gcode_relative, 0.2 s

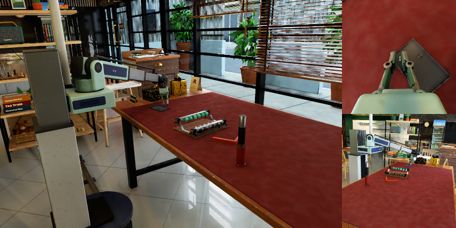R 655 230 46, -26 -66 -70, -88 47 -11, 13. Base. Camera -264 -1492 593, 46 83 -31, 87 -50 -4

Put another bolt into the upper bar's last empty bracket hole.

G91 G1 X0.0 Y0.1 Z-0.8 A0.0 B0.0 C0.0 S12.9
